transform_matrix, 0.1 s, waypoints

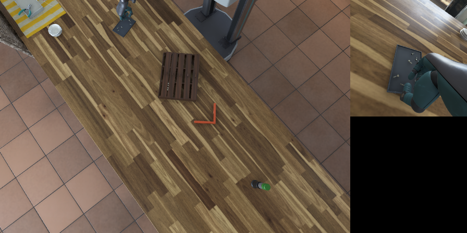R 589 -208 34, -23 17 -96, 97 -4 -24, 0, tips 18 35 104, 19 60 105, 6 36 86, -8 31 78, -18 32 70. Base. Camera 926 781 1434, -11 -17 -98, -79 61 -2
matrix: 0.084 0.969 -0.234 0.589 0.984 -0.043 0.173 -0.208 0.158 -0.244 -0.957 0.034; gripper: 0.000; thumb: 0.018 0.035 0.104; index: 0.019 0.060 0.105; middle: 0.006 0.036 0.086; ring: -0.008 0.031 0.078; little: -0.018 0.032 0.070
base: 0.000 0.000 0.000

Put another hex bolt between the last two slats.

matrix: 0.070 0.968 -0.243 0.587 0.985 -0.029 0.168 -0.220 0.155 -0.251 -0.955 0.017; thumb: 0.017 0.035 0.105; index: 0.019 0.060 0.104; middle: 0.007 0.036 0.086
